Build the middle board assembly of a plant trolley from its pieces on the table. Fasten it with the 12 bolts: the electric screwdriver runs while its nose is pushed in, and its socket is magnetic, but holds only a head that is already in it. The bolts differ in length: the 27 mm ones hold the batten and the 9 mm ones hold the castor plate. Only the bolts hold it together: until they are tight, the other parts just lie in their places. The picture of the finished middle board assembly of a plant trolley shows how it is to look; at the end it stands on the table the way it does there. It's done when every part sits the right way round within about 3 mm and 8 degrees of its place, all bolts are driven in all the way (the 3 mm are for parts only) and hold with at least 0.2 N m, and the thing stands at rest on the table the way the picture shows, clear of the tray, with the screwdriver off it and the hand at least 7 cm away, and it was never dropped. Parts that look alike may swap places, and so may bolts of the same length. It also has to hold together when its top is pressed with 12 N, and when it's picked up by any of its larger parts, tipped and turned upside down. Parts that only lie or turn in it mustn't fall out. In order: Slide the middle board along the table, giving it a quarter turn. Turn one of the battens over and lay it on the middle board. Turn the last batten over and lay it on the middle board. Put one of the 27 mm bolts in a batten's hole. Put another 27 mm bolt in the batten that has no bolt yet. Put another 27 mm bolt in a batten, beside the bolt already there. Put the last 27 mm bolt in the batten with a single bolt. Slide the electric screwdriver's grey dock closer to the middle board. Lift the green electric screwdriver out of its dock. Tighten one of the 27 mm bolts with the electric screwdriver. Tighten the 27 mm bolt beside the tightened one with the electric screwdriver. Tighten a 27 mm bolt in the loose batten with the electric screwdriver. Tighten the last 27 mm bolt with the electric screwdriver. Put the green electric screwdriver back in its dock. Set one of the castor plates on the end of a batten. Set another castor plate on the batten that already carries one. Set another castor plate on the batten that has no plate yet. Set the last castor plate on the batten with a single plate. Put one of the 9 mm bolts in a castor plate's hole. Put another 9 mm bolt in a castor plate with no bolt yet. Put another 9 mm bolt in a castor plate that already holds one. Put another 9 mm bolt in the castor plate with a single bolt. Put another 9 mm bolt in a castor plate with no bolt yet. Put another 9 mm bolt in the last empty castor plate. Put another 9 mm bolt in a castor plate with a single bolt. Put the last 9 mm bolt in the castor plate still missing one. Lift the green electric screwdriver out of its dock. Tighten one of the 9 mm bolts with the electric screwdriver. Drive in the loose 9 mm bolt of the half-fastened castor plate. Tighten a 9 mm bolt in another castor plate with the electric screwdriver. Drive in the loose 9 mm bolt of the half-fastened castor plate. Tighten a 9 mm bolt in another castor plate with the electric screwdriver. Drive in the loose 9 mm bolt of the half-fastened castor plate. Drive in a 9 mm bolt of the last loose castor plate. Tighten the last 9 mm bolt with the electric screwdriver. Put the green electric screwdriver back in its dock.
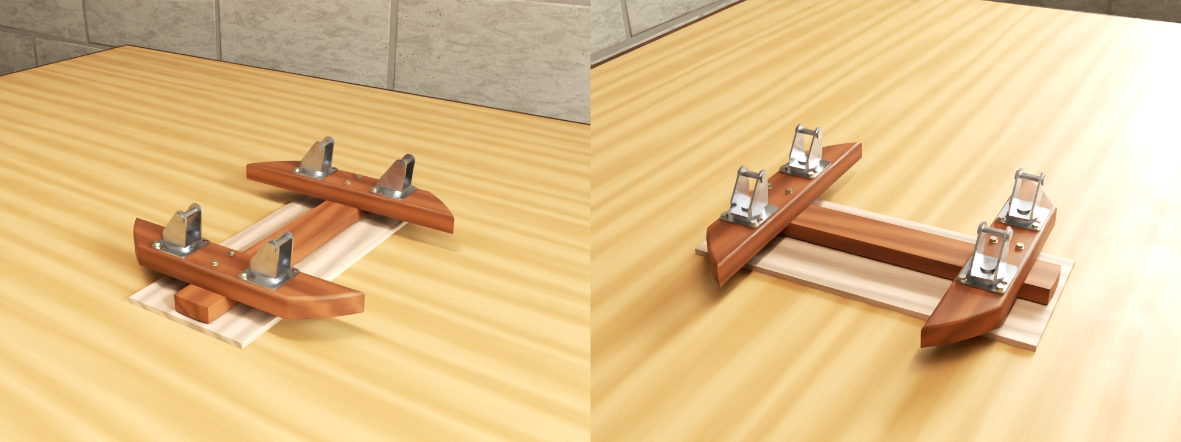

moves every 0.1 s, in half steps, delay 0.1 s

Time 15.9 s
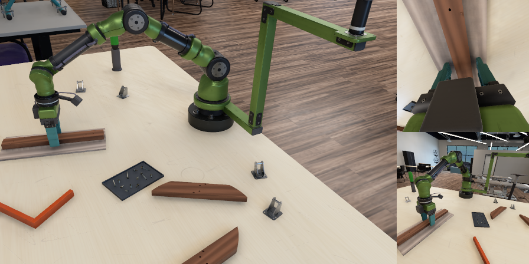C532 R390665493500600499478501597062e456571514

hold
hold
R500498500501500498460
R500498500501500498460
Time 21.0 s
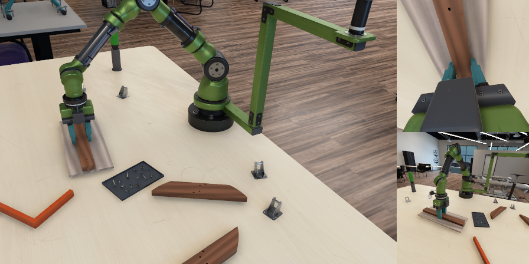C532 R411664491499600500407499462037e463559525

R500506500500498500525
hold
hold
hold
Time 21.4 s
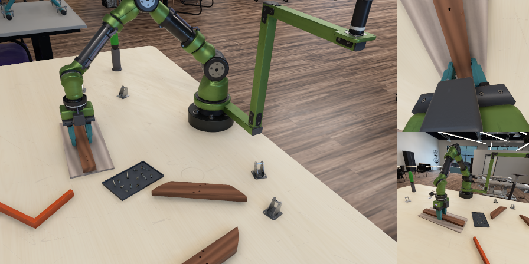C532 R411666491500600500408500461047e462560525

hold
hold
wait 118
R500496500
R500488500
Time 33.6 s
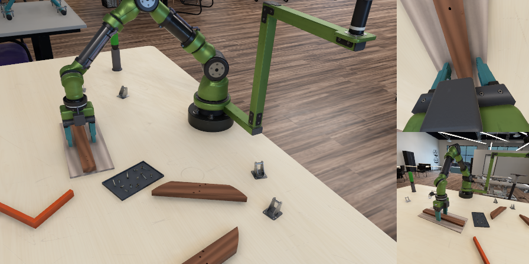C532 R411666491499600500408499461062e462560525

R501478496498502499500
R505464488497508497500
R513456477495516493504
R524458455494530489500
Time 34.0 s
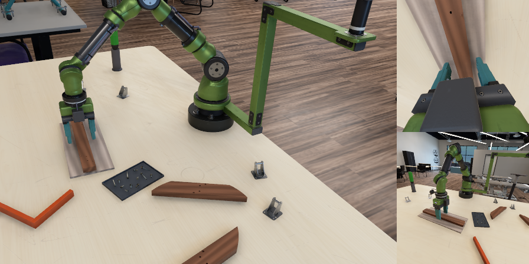C532 R412661490500600499407500464062e464558526

R539466438492546482500
R553470427490558475500
R567474421492566469500
R573480420499568465500
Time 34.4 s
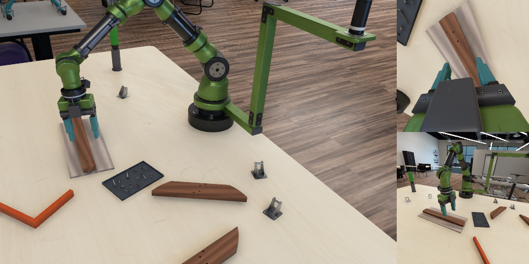C532 R420653478511599491401511495062e467556523

R574486422505568461500
R578492427512566460500
R579494431517562456500
R581496435523560456500
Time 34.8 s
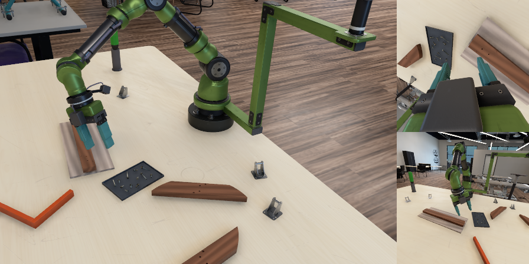C532 R436649461532593483418536544066e468557516

R584500438530558457500
R586504445535554457500
R585508452540550458500
R585510461546546460500
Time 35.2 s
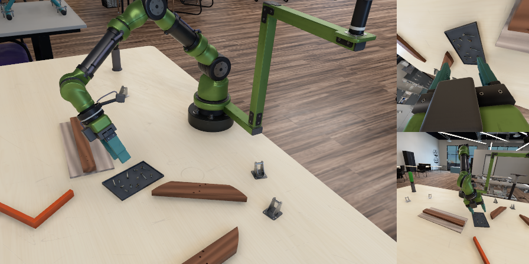C532 R455649447554583483460543581066e468561506

R584512468549542463500
R578518472546536469500
R569524479541526475500
R559528485529516483500
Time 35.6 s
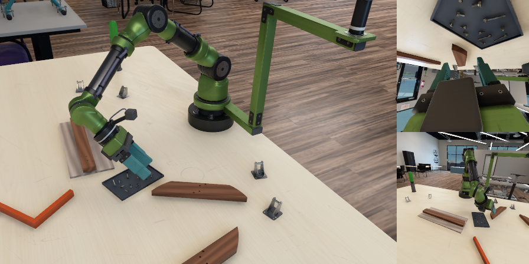C532 R473652440571570490498516599066e470567496

R545530491518510492500
R528524495508506497500
R515514498
R506506500
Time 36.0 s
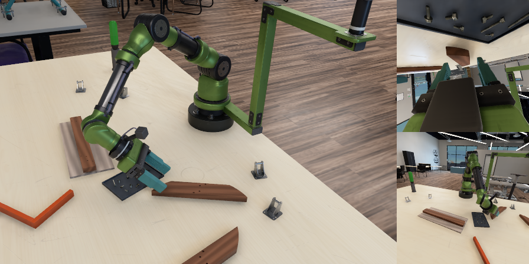C532 R483658437576565494508500600066e471571490

hold
hold
R500500500
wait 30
R503504500
R507510498
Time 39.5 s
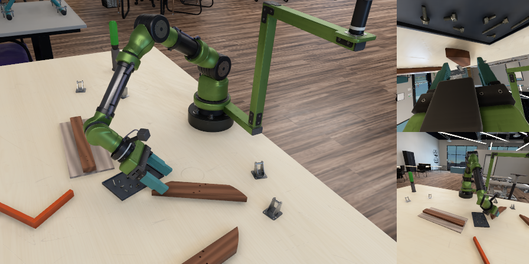C532 R484659437576565494508500600066e471571490

R514516496
R518520497
R518522497
R514518499
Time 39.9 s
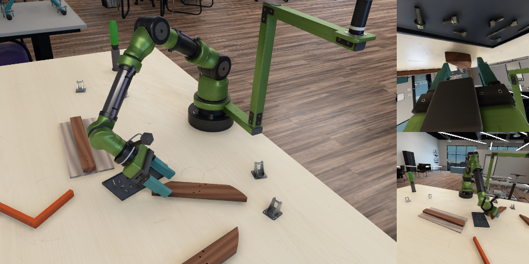C532 R487662437576564494508500600066e471572489

R511512499
R507506498
R503502500
hold
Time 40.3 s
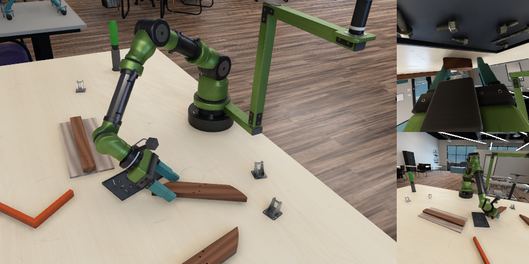C532 R489665436576564494508500600066e472573488

R500500500500500500460
R500500500500498500460
R500500500500498500460
hold
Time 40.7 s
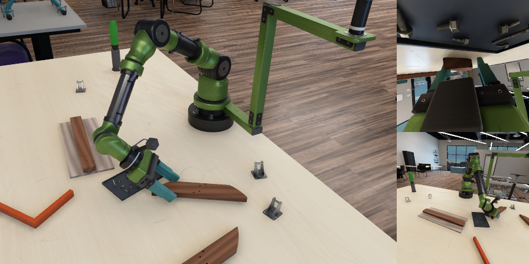C532 R489665436576564495507500600066e472573488

R500500500500500500460
R500500500500500500460
R500500500500502500490
R500500500500502500490
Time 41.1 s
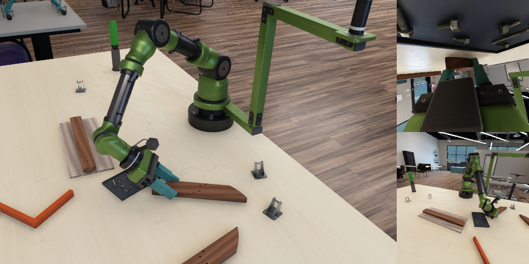C532 R489665436576565495507500600046e472573488

R500500500500500500490
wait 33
R500494500
R500488500
R500474500
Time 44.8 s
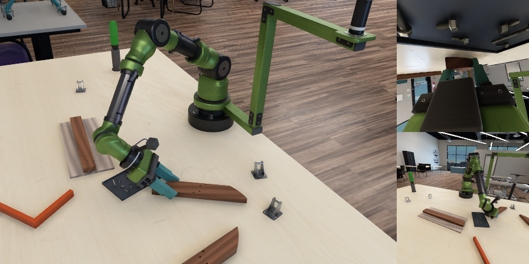C532 R489664436576565494507500600046e472573488

R500460500
R498450499
R499444502
R491444511498502506500
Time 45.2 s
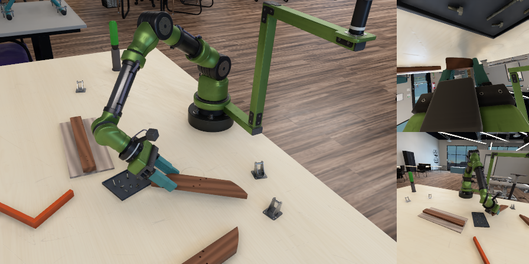C532 R489657436576565494507500600046e474568490

R481446518495506512500
R468448530496512520500
R459452544500516530500
R448452556508524539500
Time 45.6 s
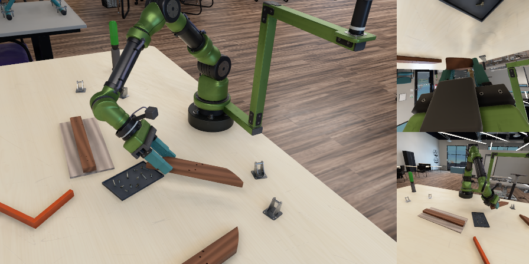C532 R485645440569572489512504599046e480557498

R438454565518530543500
R434454572528540544500
R434452575535548545500
R438450579538552542500
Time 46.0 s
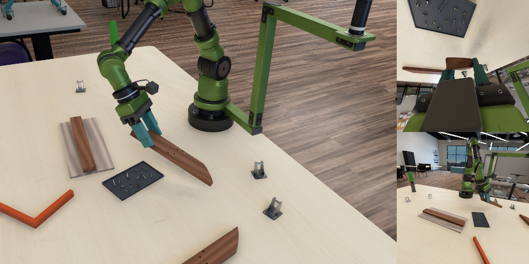C532 R472634454540591487534499594046e494543512

R446450586538556539500
R458452593534558538500
R468452600531554538500
R480456605528550535500
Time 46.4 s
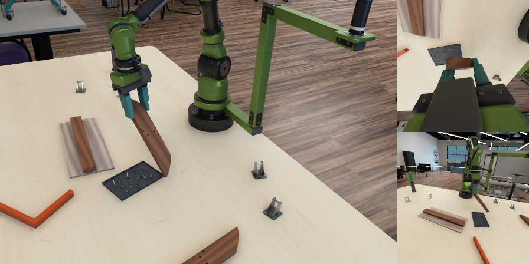C532 R461624473508600502571493570046e507538523

R491460607525544532500
R499466611526536534500
R500474612533530535500
R486486610549522532500
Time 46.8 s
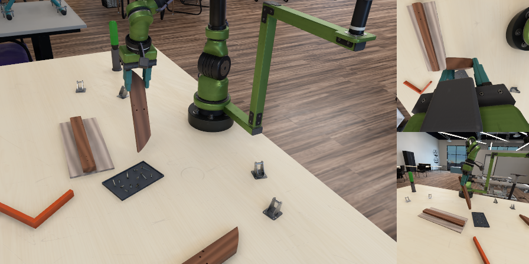C532 R458615496486596522590503543046e518536537

R465498603563516529500
R452508588569514521500
R445514572569514513500
R450518554559512509500
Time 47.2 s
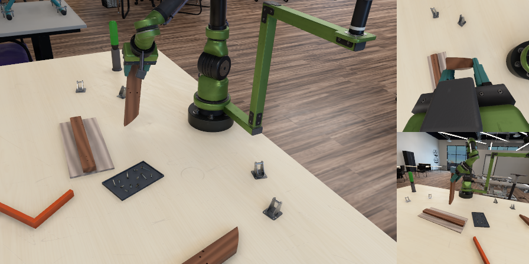C532 R452614519473574562594507532046e515536533

R459520541547508504500
R471524530531506501500
R481528518518504500500
R493530496504502498500
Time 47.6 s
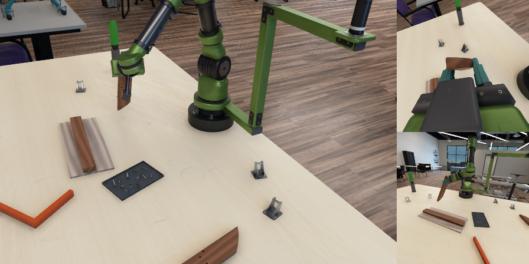C532 R443619529477547585596500526046e500540518

R503530476490502496500
R510528461477500493500
R514532451467498492500
R512536447464498492500
